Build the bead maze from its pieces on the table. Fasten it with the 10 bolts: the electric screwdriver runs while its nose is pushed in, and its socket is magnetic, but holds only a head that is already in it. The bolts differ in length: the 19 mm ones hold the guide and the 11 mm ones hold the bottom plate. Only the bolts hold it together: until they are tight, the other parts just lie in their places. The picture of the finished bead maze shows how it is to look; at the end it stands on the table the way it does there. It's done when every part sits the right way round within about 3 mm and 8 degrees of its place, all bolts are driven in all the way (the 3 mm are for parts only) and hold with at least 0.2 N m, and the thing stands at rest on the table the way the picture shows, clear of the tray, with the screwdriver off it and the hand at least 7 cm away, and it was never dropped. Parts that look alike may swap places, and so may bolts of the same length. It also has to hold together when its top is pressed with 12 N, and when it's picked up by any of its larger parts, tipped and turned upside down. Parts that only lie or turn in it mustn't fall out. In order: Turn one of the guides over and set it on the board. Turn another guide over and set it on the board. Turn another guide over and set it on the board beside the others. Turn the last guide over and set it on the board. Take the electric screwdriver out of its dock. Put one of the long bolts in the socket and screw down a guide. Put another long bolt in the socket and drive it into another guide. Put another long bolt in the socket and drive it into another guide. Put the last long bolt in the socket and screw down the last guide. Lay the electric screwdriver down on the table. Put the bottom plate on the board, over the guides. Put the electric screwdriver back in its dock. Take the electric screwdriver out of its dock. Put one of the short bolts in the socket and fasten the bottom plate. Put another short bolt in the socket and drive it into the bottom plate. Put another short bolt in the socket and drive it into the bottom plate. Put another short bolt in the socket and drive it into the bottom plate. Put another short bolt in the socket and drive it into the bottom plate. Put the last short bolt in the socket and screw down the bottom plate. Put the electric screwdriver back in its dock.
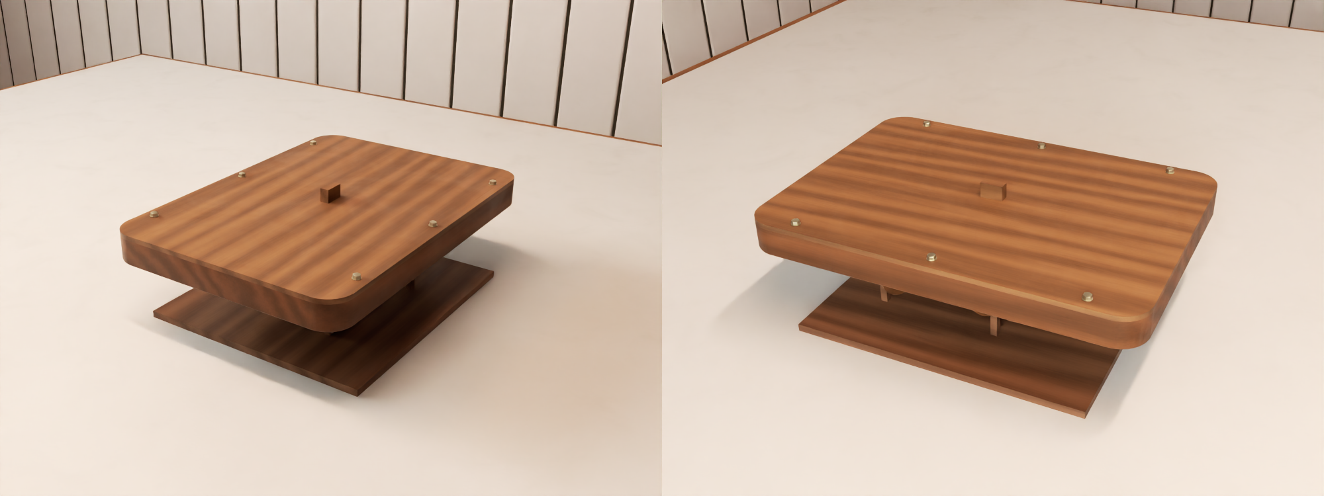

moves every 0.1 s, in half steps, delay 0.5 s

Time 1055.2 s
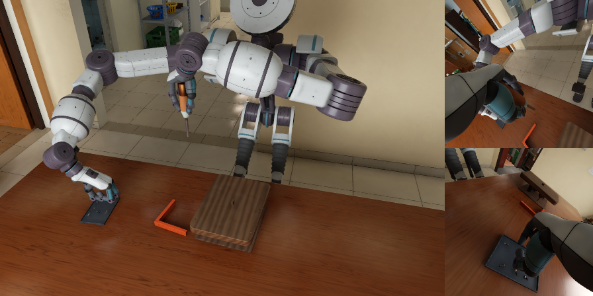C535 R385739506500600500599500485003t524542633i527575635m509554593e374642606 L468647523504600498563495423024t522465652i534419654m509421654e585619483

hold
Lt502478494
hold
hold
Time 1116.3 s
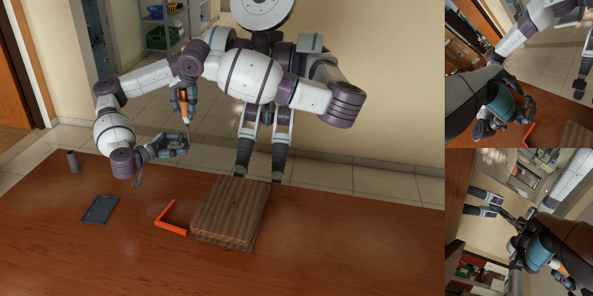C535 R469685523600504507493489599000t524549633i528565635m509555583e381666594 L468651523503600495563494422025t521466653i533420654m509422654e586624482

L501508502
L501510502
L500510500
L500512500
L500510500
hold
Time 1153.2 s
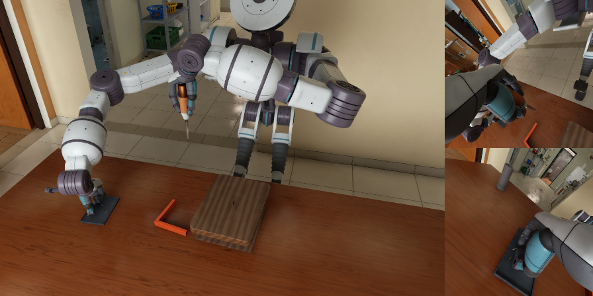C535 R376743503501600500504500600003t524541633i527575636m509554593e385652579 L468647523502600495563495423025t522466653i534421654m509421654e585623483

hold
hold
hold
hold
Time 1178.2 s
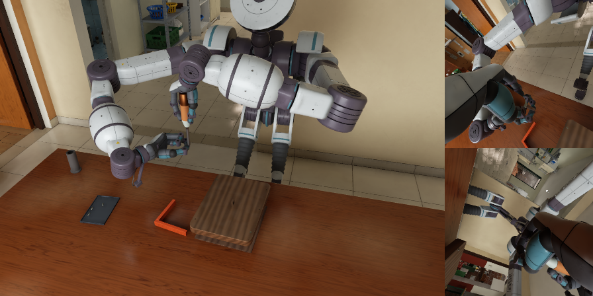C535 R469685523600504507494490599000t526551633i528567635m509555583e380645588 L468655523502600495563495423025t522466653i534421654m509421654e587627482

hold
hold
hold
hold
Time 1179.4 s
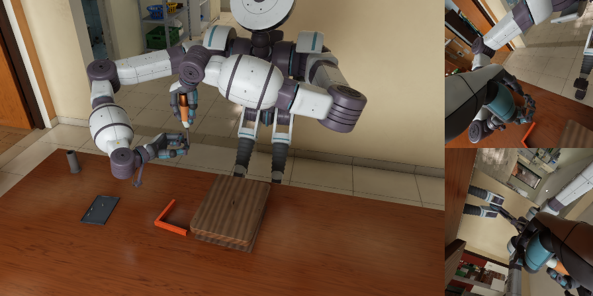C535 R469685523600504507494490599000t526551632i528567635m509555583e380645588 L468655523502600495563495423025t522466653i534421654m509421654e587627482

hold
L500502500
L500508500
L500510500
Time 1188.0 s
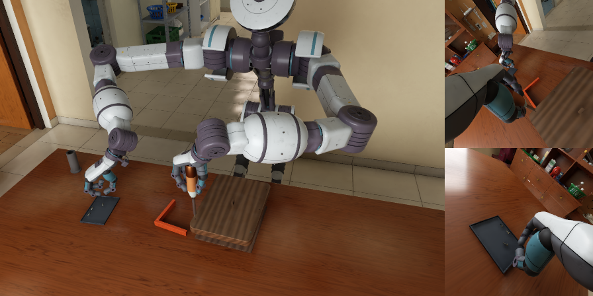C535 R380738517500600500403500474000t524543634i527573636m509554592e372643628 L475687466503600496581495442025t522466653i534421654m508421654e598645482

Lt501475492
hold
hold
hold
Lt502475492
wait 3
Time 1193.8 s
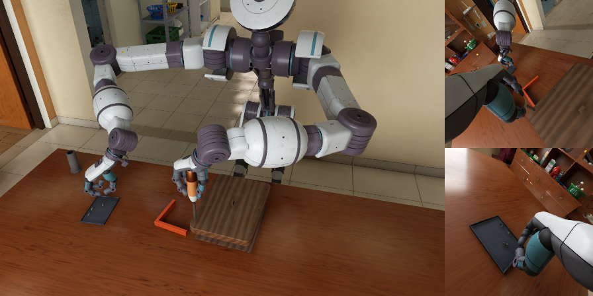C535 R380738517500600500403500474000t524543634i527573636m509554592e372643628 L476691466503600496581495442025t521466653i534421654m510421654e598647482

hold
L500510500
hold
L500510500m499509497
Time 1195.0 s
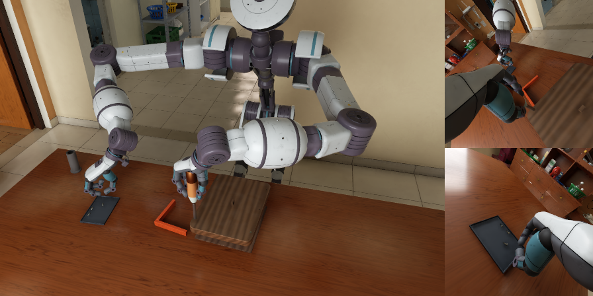C535 R380738517500600500403500474000t524543634i527573636m509554592e372643628 L476692466503600496581495441025t522466653i534421654m509421654e598648482

hold
hold
hold
hold
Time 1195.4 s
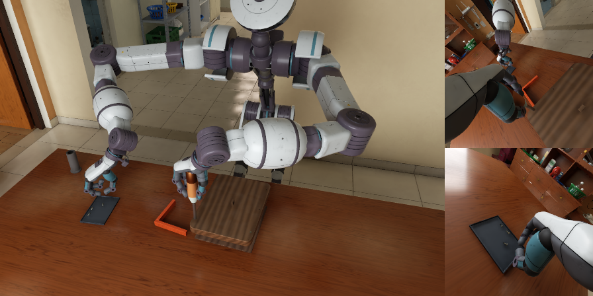C535 R380738517500600500403500474000t524543634i527573636m509554592e372643628 L475692466503600496581495441025t522466653i534421654m509421654e598648482

hold
hold
L502510499
hold
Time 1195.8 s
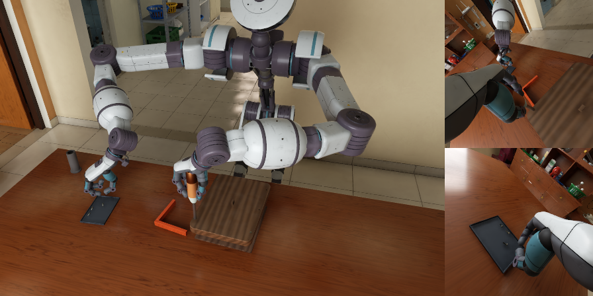C535 R380738517500600500403500474000t524543634i527573636m509554592e372643628 L475693466503600496581495441025t522466653i534421654m509421654e598648482

L500512500
hold
L500510500
L500510500500502500500
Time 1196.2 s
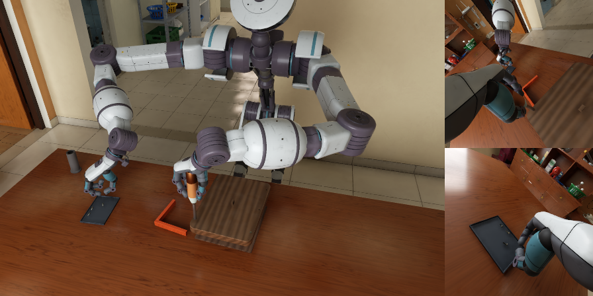C535 R380738517500600500403500474000t524543634i527573636m509554592e372643628 L475693466503600496581495441025t522466653i534421654m509421654e598648482

Lt503474492
hold
L500510500502500499500
Lm500508497
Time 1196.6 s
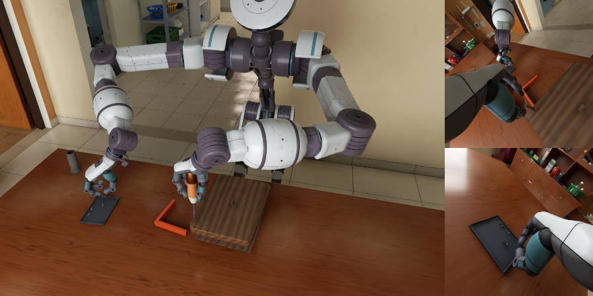C535 R380738517500600500403500474000t524543634i527573636m509554592e372643628 L476693466503600496581495441025t522466653i534421654m509421654e598648482

L500498500500502500500t492475492i498514496m500505498
hold
L500502500m500508497
Lm500510496
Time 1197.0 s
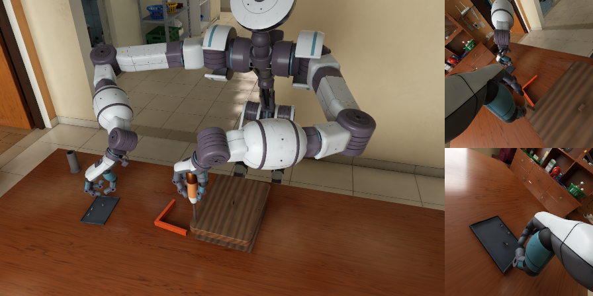C535 R380738517500600500403500474000t524543634i527573636m509554592e372643628 L475693466503600495580495440024t526466653i534420654m509422654e598648482

hold
hold
hold
Li498512497
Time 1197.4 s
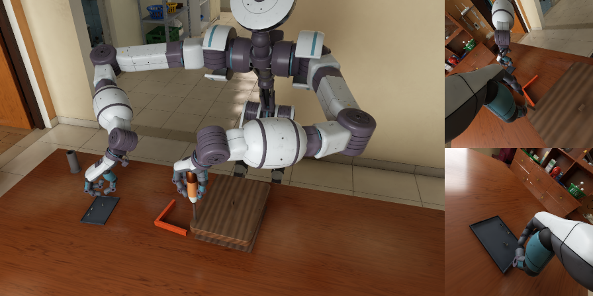C535 R380738517500600500403500474000t524543634i527573636m509554592e372643628 L475692466503600495580495441025t524466653i534420654m509421654e598648482

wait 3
Lt499475491i498512496
hold
hold
Lm500509497
hold
hold
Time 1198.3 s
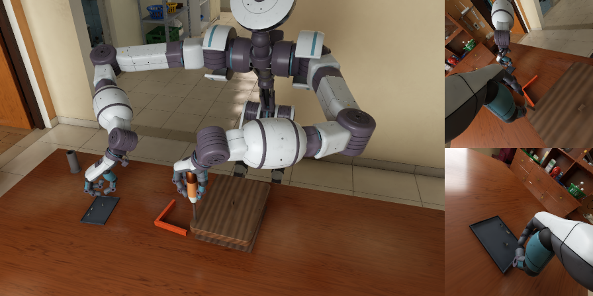C535 R380738517500600500403500474000t524543634i527573636m509554592e372643628 L475692466503600495580495440025t523466653i534420654m509421654e598648482

hold
hold
hold
hold
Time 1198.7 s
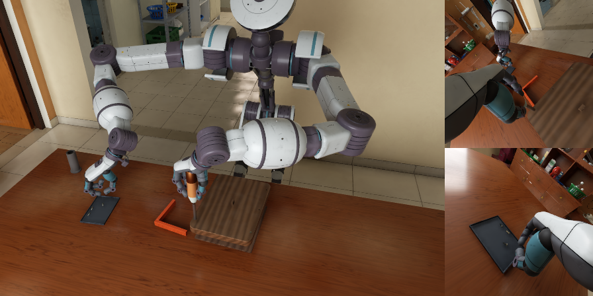C535 R380738517500600500403500474000t524543634i527573636m509554592e372643628 L475692466503600495580495440025t522466652i534421654m509421654e598648482

Li498511497
hold
hold
hold
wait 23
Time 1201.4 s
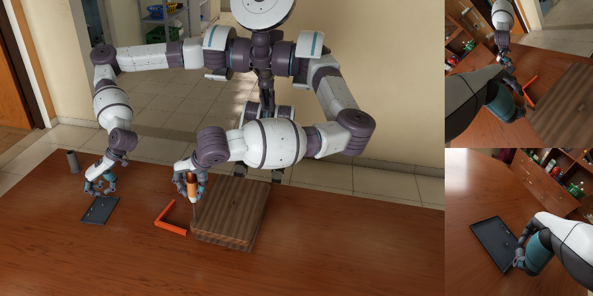C535 R380738517500600500403500474000t524543634i527573636m509554592e372643628 L475692466503600495580495440025t522466652i534421654m509421654e598648482

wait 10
Lt500475492
hold
hold
hold
hold
hold
hold
hold
hold
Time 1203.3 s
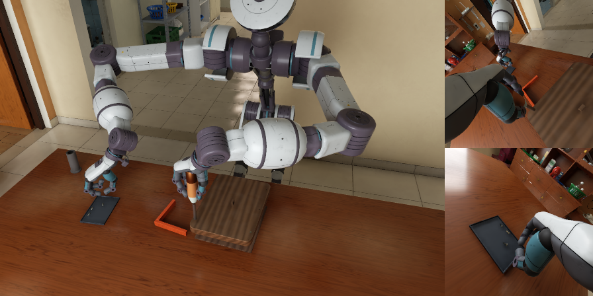C535 R380738517500600500403500474000t524543634i527573636m509554592e372643628 L475692466503600495580495440025t522466652i534421654m509421654e598648482

hold
hold
hold
hold
hold
hold
Lm499510496
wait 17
R502502495500502500500 L499502498
R503506488 L499500498
R504510476500506500500 L499494498
R506514466500508500500 L500484500
R507518463500510500500 L500466500
R506518471500508500500 L500448504
R503516483 L496438520
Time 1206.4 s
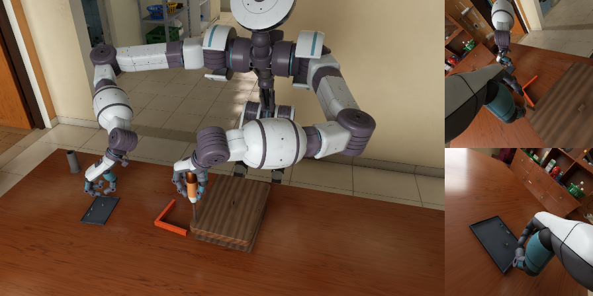C535 R380738517500600500403500475000t524543634i527573636m509554592e372643627 L475692466503600496580495440025t522466652i534421654m509421654e598648482

R501516493 L491432537501504502500
R501514497 L486428558502506504500
R500510500 L484432572502508504500
R500504500 L481432585501510502500
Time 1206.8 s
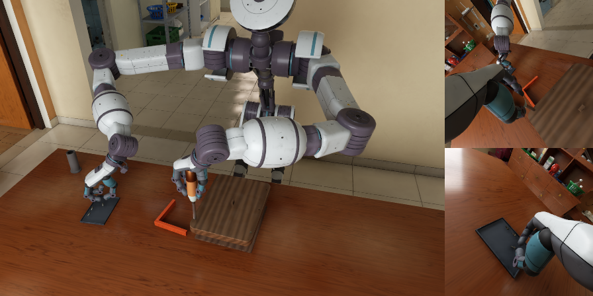C535 R381741511501600500402500480000t524543634i527573636m509554592e373645619 L475690465503600496580495440025t521466652i534421654m509421654e598647482

L482434591501512502500
L482434593501512502500
L486438591501510502500
L490440589502510499500
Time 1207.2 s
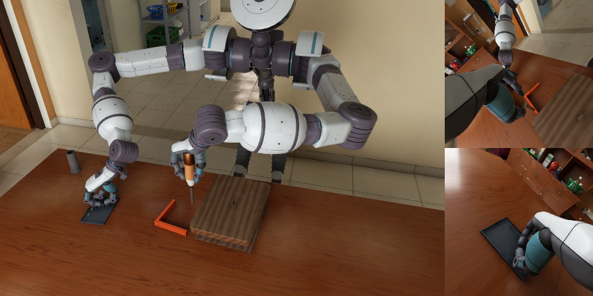C535 R382744509501600500402501482000t524543634i527573636m509554592e373646615 L474677472501600496579496439025t521466652i534421654m509421654e597641482

L490442591502512499500
L491446593501512497500
L492448595501510497500
L495458582501510497500
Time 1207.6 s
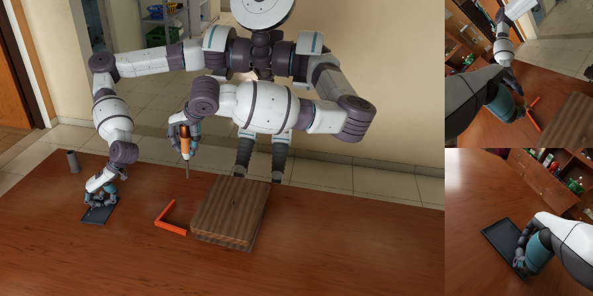C535 R382745508500600500402500481000t524543634i527573635m509554592e374647615 L470663490500600496574497433025t521466652i534421654m509421654e595635482

L497472563499508498500
L500488538
L501500520502502499500t502475492
L499502507502502499500
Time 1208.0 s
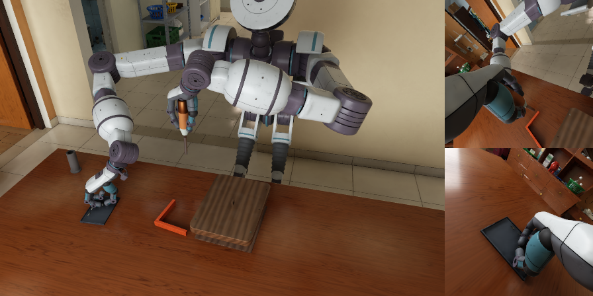C535 R382745508500600500402500481000t524543634i527573635m509554592e374647615 L468652509500600496568497427025t521466652i534421654m509421654e590628482

L498502501
hold
hold
hold
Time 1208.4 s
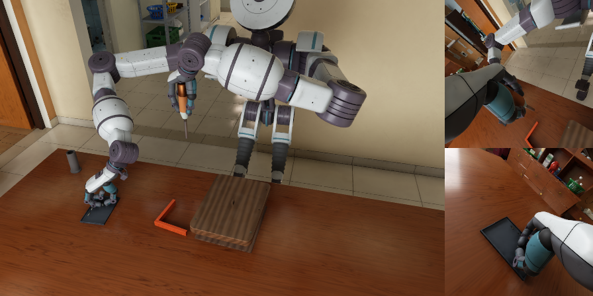C535 R381745509500600500402500481000t524543634i527573635m509554592e374647615 L467646522501600494565495424025t521466652i534421654m509421654e585623483

hold
R500502500
hold
R500502500
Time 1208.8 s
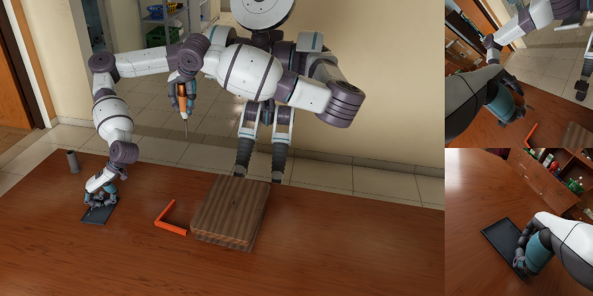C535 R381745509500600500402500481000t524543634i527573635m509554592e374647615 L467647523502600495564495423025t521466652i534421654m509421654e585624483

Rt500504499i500497500
Rt500506499i501495500
hold
Rt500504500i500496500
Rt500503501i500497501 Li498512496
R500502500t500498500i500500501
Rt500501499i500498499m500500499
Rt501503498i501496498m500500496
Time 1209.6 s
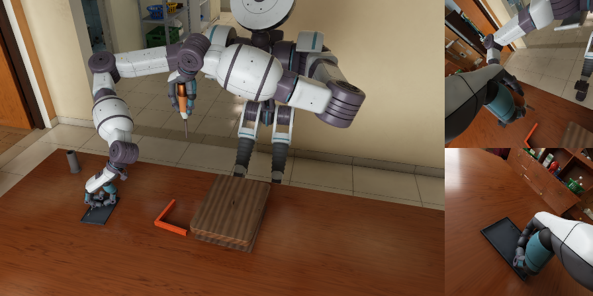C535 R381745508500600500402500481000t524546633i527570635m509554592e374647615 L467647523502600495564495423025t521466652i534421654m509421654e585624483

hold
R500500500m500500496
Rt500503499m500500496
Rm500500496
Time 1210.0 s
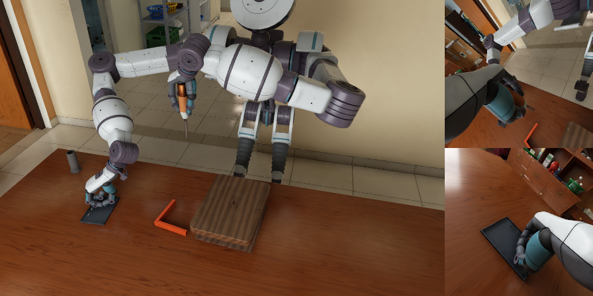C535 R381745508500600500402500481000t524550633i528566635m509554592e374647615 L467647523502600495564495423025t521466652i534421654m509421654e585624483

Ri500498499
hold
Lt503475492
hold
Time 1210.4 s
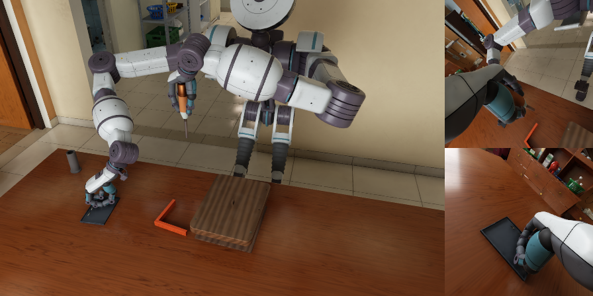C535 R381745509500600500402500481000t524549633i528565635m509554588e374647615 L467647523502600495564495423025t521466652i534421654m509421654e585624483

hold
hold
hold
hold
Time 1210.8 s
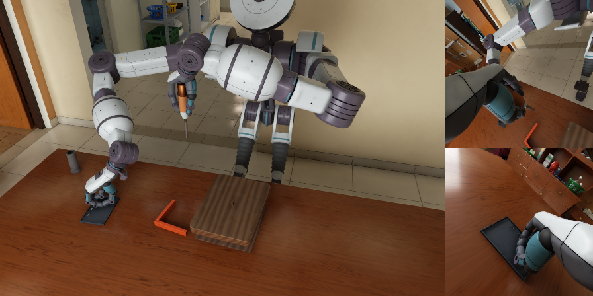C535 R381745508500600500402500481000t524550633i528565635m509554585e374647615 L467647523502600495564495423025t521466652i534421654m509421654e585624483

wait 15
Lt502475492
hold
hold
hold
hold
hold
hold
hold
hold
hold
hold
Rt501503499
hold
hold
hold
hold
hold
hold
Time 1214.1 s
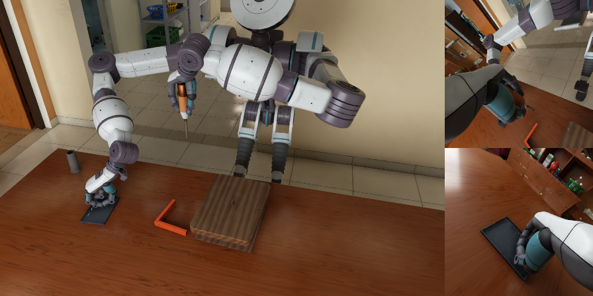C535 R381745508500600500402500481000t524550633i528565635m509554585e374647615 L467647523502600495564495423025t521466652i534421654m509421654e585624483

hold
hold
hold
hold
Li497512496
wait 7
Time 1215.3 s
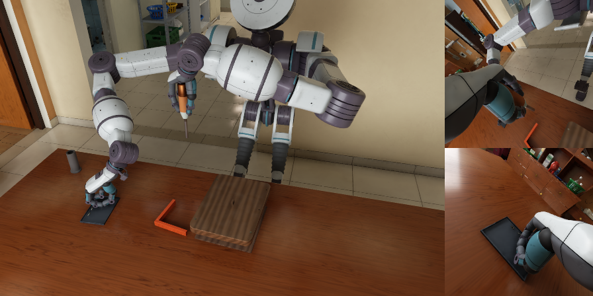C535 R381745508500600500402500481000t524550633i528566635m509554585e374647615 L467647523502600495564495423025t521466652i533421654m508421654e585624483

R500496500m500500499
R500490500
R500474500500502500500m500500498
R503460501m500501498
R507448501502506495500 Lt501475492
R515444504504512489500
R525444506507524481500
R536450510510534475500
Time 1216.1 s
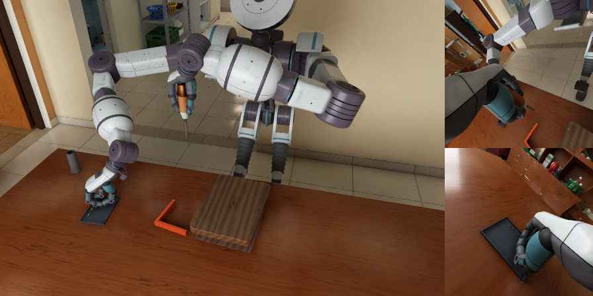C535 R381744508500600500402500482000t524550633i528566635m509555584e373647615 L467647523502600495564495423025t521466652i533421654m508421654e585624483

R544456508512540470500i500498499
R550460507515542466500
R551462509518542467500e505486469
R554464510518542467500m500499501
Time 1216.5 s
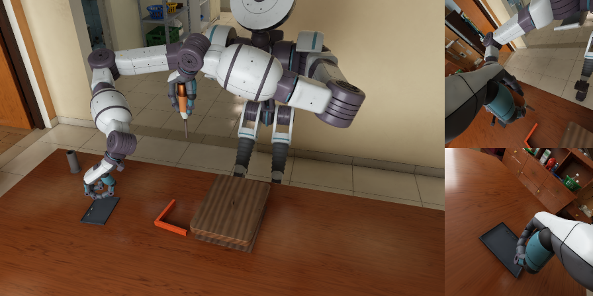C535 R384733509505600500401505488000t524550633i528566635m509555582e373644617 L467647523502600495564495423025t521466652i533421654m508421654e585624483

R553466508520540468500
R553472508523538469500
R552470506523536469500
R552468506524534471500
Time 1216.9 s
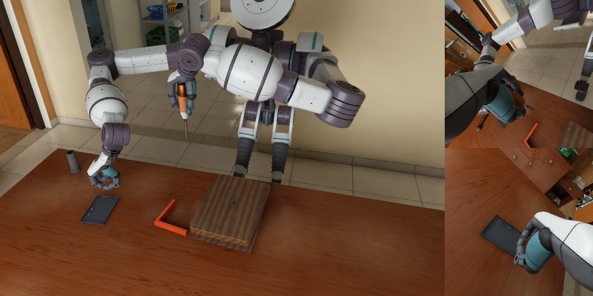C535 R394724511527596504405526517000t524550633i528566635m509555582e373642614 L467647523502600495564495423025t521466652i533421654m508421654e585624483

R552468506524532471500
R551468504524532471500
R551472504526530472500e506500475
R552472506528526471500
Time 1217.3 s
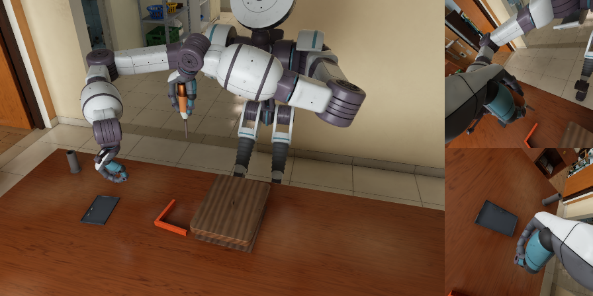C535 R405717513547588505421540546000t524550633i528566635m509555583e374641608 L467647523502600495564495423025t521466652i533421654m508421654e585623483

R552472506528524471500
R552472506529524473500
R554472505529522473500
R554472505528520471500
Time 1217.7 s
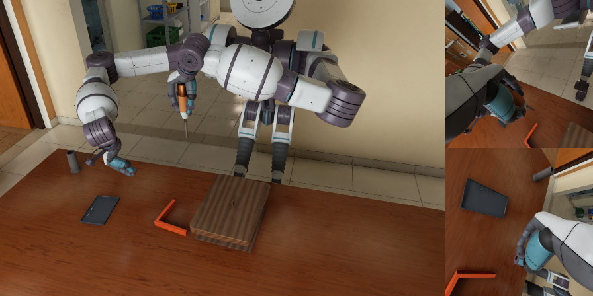C535 R416710514565576505442545568000t524550633i528566635m509555583e375641604 L467647523502600495564495423025t521466652i533421654m508421654e585623483

R554474507528518471500
R555476509531516472500e506510484
R555476509533514471500
R555474509532514469500
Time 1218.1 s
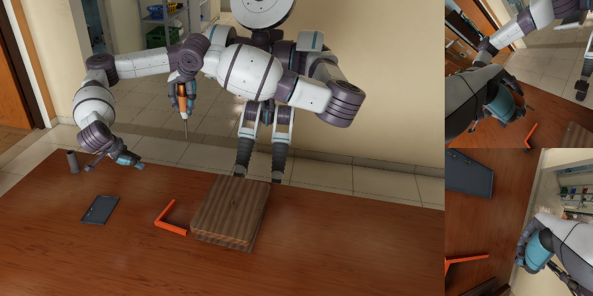C535 R428704515578562506464538585000t524550633i528566635m509555583e377642599 L467647523502600495564495423025t521466652i533421654m508421654e585623483

R554472512532512469500
R557470513531508467500
R558472514531506467500
R560474513530506470500t500502499e504518489
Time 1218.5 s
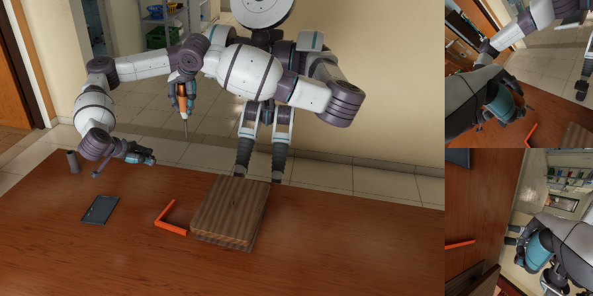C535 R439698517589545506481525595000t524550633i528566635m509555583e378645596 L467647523502600495564495423025t521466652i533421654m508421654e585623483

R558478514527504474500
R557480513522502476500
R551486509514502482500
R546492507
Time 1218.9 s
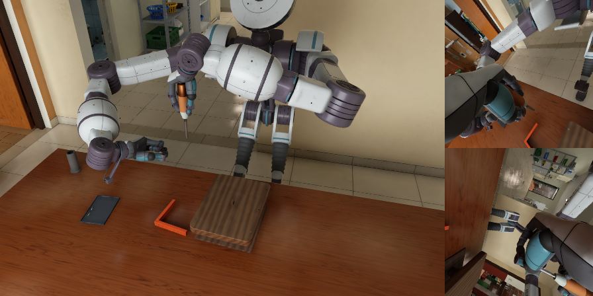C535 R451691519597525507491507599000t524550633i528566635m509555583e379648594 L467647523502600495564495423025t521466652i533421654m508421654e585623483

R533496504503500496500
R521498503
R511498499
hold
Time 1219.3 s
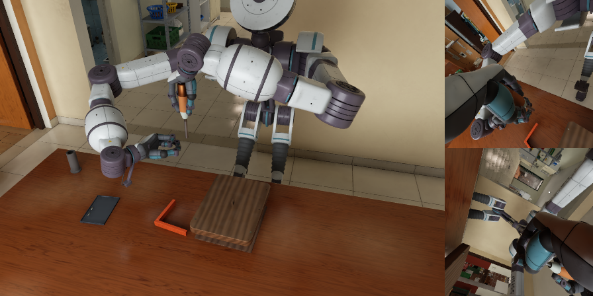C535 R463685522600507507494491599000t524550633i528565635m509555583e379652592 L467647523502600495564495423025t521466652i533421654m508421654e585624483

hold
hold
hold
hold
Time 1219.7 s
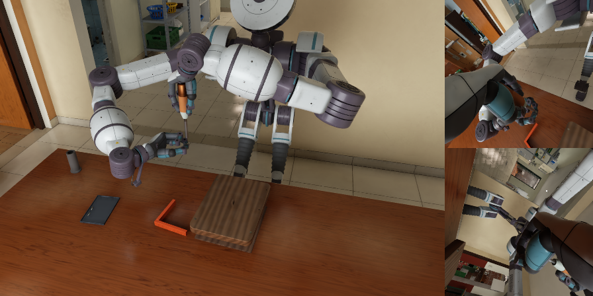C535 R469685523600504507493489599000t524550633i528565635m509555583e380653591 L467647523502600495564495423025t521466652i533421654m508421654e585624483

Lt501475492
hold
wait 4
L502504499
L505514497
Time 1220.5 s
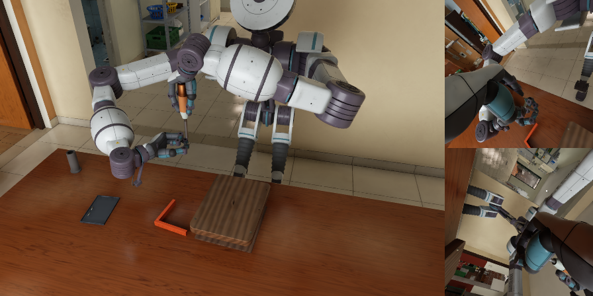C535 R469684523600504507493489599000t524550633i528565635m509555583e380653591 L467647523502600495564495423025t521466652i533421654m508421654e585624483

L505520496
L504516498
L502510499i499512496
hold
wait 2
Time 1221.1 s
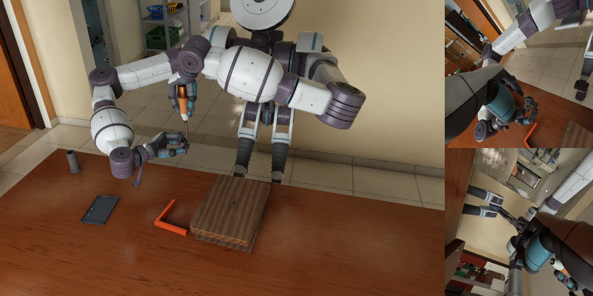C535 R469684523600504507493489599000t524550633i528565635m509555583e380653591 L468649523502600495564495423025t521466652i533421654m508421654e585625482

hold
L501500502
L501504502
L500508500
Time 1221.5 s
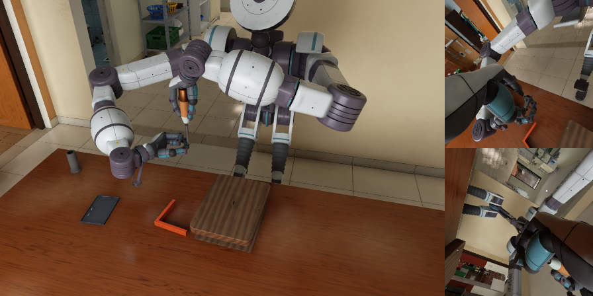C535 R469684523600504507493489599000t524550633i528565635m509555583e380653591 L468651522502600495564495423025t521466652i534421654m508421654e586626482

L500510500
L500510500
L500512500
L500512500
hold
L500506500
